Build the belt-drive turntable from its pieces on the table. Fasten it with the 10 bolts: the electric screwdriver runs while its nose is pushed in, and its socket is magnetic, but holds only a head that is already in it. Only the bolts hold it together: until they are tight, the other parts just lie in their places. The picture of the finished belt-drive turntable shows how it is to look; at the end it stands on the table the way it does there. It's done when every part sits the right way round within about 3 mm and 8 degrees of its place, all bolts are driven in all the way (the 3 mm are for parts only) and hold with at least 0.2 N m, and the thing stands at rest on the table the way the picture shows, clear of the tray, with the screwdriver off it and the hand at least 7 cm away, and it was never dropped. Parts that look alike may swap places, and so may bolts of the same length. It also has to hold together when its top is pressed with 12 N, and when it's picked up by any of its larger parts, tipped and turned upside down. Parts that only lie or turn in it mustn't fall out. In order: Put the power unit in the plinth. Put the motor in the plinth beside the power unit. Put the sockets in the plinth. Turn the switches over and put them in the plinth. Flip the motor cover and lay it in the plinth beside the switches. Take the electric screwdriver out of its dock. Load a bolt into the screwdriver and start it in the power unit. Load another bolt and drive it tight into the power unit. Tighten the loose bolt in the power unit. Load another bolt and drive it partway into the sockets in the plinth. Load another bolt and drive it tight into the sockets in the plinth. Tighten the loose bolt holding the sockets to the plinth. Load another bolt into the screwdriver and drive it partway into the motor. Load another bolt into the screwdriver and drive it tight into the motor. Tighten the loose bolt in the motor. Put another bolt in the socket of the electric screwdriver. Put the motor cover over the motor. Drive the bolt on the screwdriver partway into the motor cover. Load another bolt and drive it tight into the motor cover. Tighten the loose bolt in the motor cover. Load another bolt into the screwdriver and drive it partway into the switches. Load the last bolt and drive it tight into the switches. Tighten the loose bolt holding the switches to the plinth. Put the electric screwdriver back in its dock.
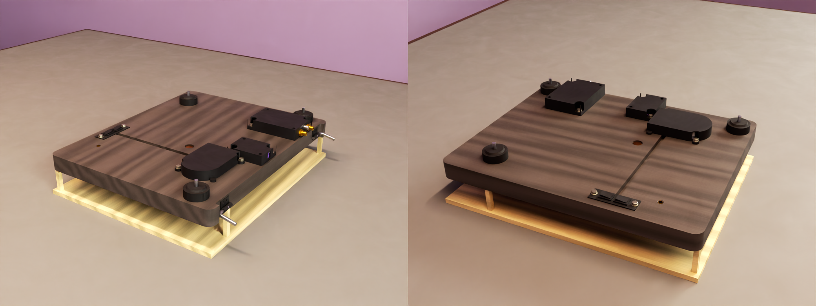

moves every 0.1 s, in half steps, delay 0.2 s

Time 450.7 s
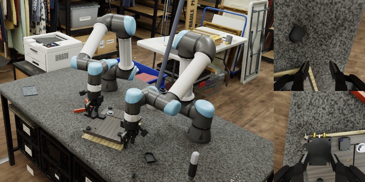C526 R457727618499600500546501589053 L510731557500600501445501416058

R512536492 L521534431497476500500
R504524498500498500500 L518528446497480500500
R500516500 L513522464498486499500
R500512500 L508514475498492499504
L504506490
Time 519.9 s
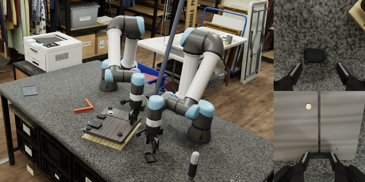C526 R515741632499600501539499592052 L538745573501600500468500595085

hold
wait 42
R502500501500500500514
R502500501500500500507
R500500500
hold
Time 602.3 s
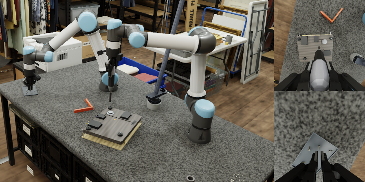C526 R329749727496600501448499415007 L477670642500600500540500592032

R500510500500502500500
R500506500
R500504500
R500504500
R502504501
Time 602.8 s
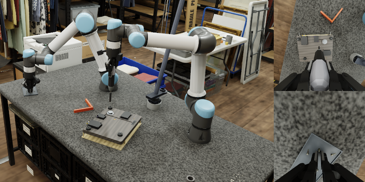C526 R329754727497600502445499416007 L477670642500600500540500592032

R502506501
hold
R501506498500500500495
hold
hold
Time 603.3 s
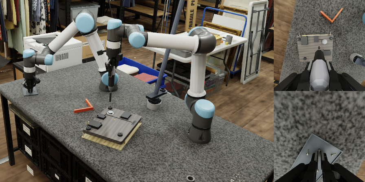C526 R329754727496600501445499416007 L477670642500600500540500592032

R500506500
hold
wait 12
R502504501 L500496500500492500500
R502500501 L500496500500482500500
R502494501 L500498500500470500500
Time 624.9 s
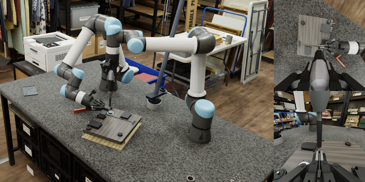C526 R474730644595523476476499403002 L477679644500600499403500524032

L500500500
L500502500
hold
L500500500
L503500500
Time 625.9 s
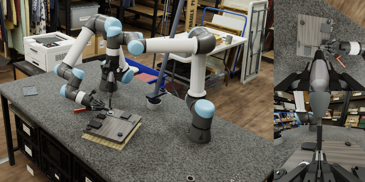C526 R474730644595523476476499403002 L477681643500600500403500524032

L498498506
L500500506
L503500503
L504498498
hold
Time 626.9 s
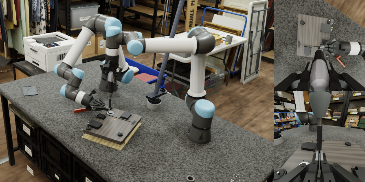C526 R474730644594523476476499403002 L476681643501600500403501524032

L502500501
L503500500
L501498498
L500498497
L498500499
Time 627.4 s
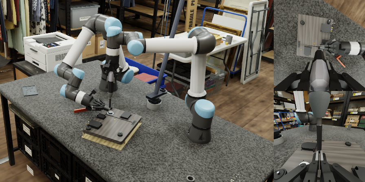C526 R474730644594523477476499403002 L477681644500600499403500524032

L497500500
L497500503
hold
L502500501
L501500498
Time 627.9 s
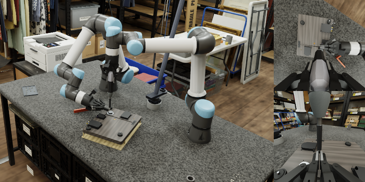C526 R474730644594523477476499403002 L476681644501600499403501524032

L501500498502524501500
L500500500500560500500
L500500500500586500500
L499500502500598500500
L499500502500598500500
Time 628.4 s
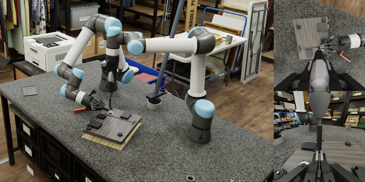C526 R474730644594523476476499403002 L477681644500600499410500544033

L499498502502598501500
L500498500502600501500
L500498503502600501500
L500498503502596501500
L500498500502594501500
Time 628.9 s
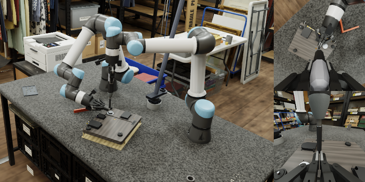C526 R474730644595523476476499403002 L477681644501600499484501599033

L500498500503588500500
L500498500503578500500
L502498501502556501500
L502498501502522501500
hold
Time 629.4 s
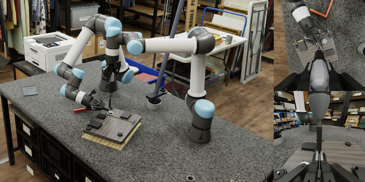C526 R474730644595523477476499403002 L477681644501600499564500577033

hold
hold
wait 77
R500502500500500500514
R500502500500500500503
hold
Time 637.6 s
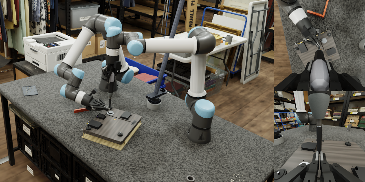C526 R474730644595523477476499403001 L477681644501600499571501570032

hold
hold
L498490499
L498480499
R494500500 L500470500
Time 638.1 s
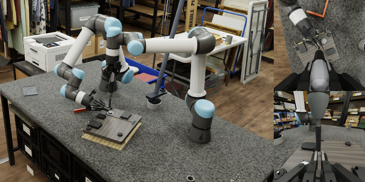C526 R474730644595523477476499403008 L477681644500600500571500570032

R487500502 L500464500
R483500504 L500466500
R482500505 L500476500
R486500504 L500486500
R490500502
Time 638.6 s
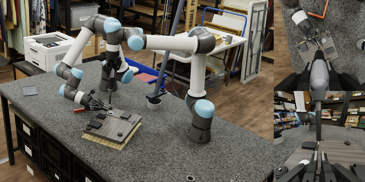C526 R472730644594523476476499403008 L477674644500600500571500570032

R494500500
hold
hold
hold
hold
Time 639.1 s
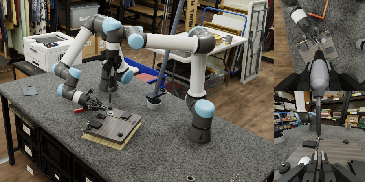C526 R469730645594523476476499403008 L477673644501600500571500570032

hold
hold
hold
hold
hold
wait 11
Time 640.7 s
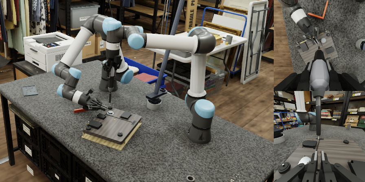C526 R469730645595523477476499403008 L477673644500600500571500570032

hold
hold
hold
hold
hold
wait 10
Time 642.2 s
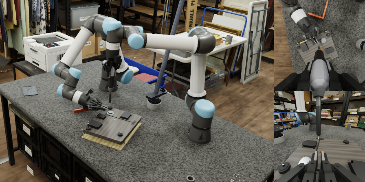C526 R469730645595523477476499403008 L477673644500600500571500570032

hold
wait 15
R499500502
R490500505496498502500 L498500499500494500500
R479502511491496508500 L494502498500484500500
R466504521485494514500 L491504498500472500500
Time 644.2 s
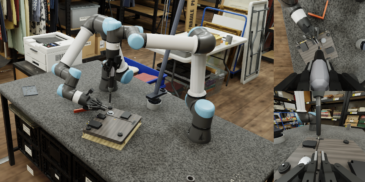C526 R469730645595523477476499403008 L477673644500600500571500570032

R451506529477492520500 L489506498500460500500
R434508538470488525500 L484510497500446500500
R419510546465486531500 L483514495500436500500
R413510551462482534500 L480516496500430500500
R413512551464480535500 L480514496500430500500
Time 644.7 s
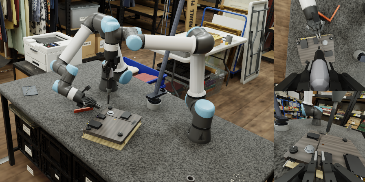C526 R458732651592532478484478404008 L474675643500600500545500589033

R411514550465478533500 L480516496500430500500
R410514551465474533500 L480516496499430502500
R411512550467474535500 L477518496500430500500
R412510548468472533500 L477518496502430501500
R411510550468470533500 L478518494502428501500
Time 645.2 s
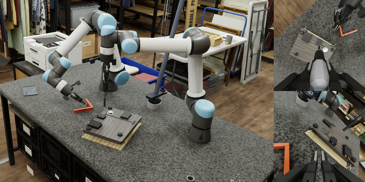C526 R435735664584550479510448415008 L469679642500600500486500599033

R413510551471468533500 L480514496500430500500
R414510549474466533500 L480516496500430500500
R412512548474466533500 L480514496499432502500
R410512551474464533500 L481514497500440500500
R408510553475462531500 L486510498500450500500
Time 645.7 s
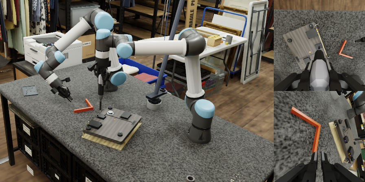C526 R409738679569570483552435445008 L462685641500600500422500563033

R410510548478460531500 L490506499502464501500
R411510547481460531500 L494504500502476501500
R410512548481460531500 L498502499500488500500
R407512549484458531500 L498498499
R408510550485456529500
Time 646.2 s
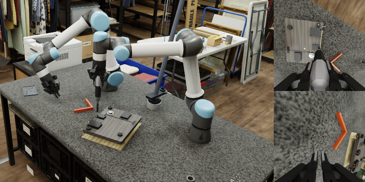C526 R384740693552584487583446483008 L459688640499600500403499525032

R410510551486454531500
R413512551488456529500
R411510550491456529500
R410510551493454529500
R411510550495452527500
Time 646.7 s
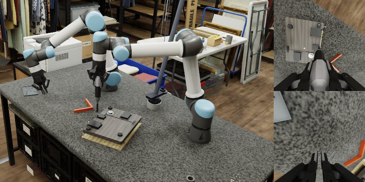C526 R359743706533594491592471527008 L458688640499600500403499524032

R413514551496452526500
R415512551499454526500
R424508545500460524500
R438506534501466520500
R456504526501476514500
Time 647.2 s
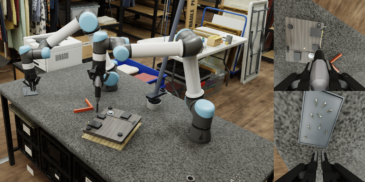C526 R335746721512599496575493566008 L458688640499600500403499524032

R473502516499484510500
R485500508
R496500502500498503500
hold
hold
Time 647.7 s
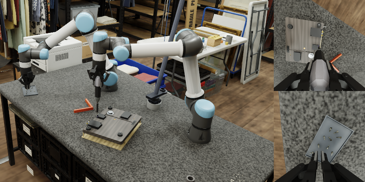C526 R324747727502600498561501580008 L458688640499600500403499524032

hold
R500500500
hold
hold
hold
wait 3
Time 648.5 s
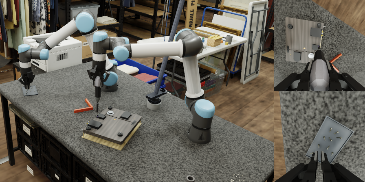C526 R324747727501600498561501580008 L458688640499600500403499524032

hold
hold
hold
hold
hold
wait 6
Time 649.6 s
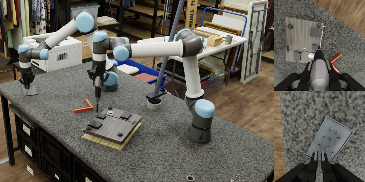C526 R324747727501600498561501580008 L458688640499600500403499524032

hold
hold
hold
hold
hold
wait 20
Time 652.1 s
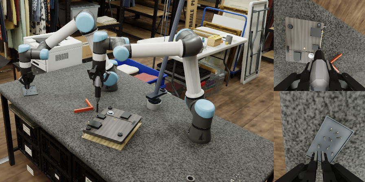C526 R324747727501600498561501580008 L458688640499600500403499524032

hold
hold
hold
hold
hold
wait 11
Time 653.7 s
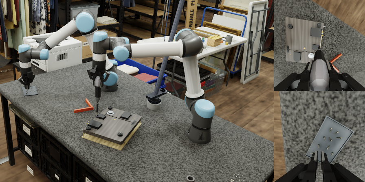C526 R324747727501600498561501580008 L458688640499600500403499524032

hold
hold
hold
hold
hold
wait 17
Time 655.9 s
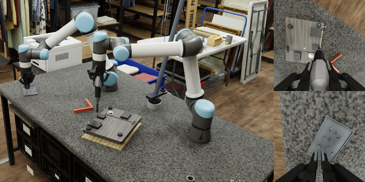C526 R324747727501600498561501580008 L458688640499600500403499524032

hold
hold
hold
hold
hold
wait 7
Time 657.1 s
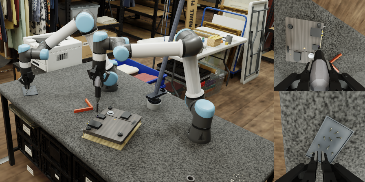C526 R324747727501600498561501580008 L458688640499600500403499524032

hold
hold
hold
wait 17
L500498500
R500506500500496500500 L501506498
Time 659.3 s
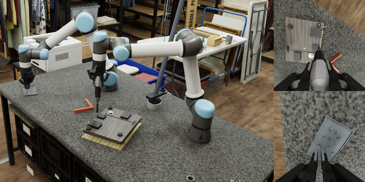C526 R324747727501600498561501580008 L458688640499600500403499524032

R500514500500492500500 L503514500
R500522500500490500500 L504516498
R500524500500488500500 L501514498
R498524499500488500500 L501510498
R500518497500492500500 L500504500
R501510498502496501500 L500500500
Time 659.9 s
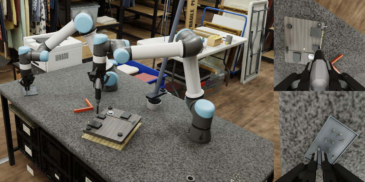C526 R324751727501600498554501584008 L459692640499600500403499524032

L500502500
R500504500
R500504500
R500504500 L499500502
R500504500
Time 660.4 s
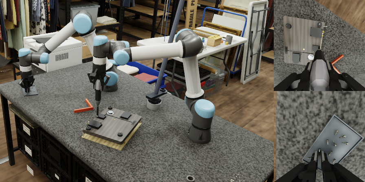C526 R324754727501600499551501586008 L459694639499600500403499524032

L500502500
hold
R500502500498500499492
L500498500
hold
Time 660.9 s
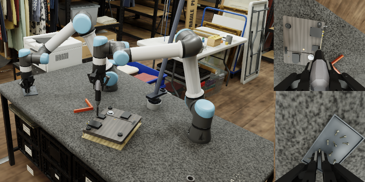C526 R324754727501600499551501586008 L459694640499600500403499524032

hold
hold
hold
hold
hold
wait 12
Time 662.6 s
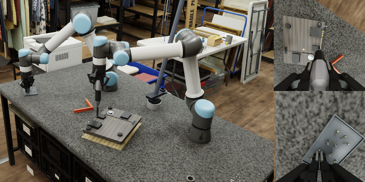C526 R324754727501600498551501586002 L459694640499600500403499524032

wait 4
L500498500
L499500502
L499502502
L500504500
L500502500
L500500500
L501500498
hold
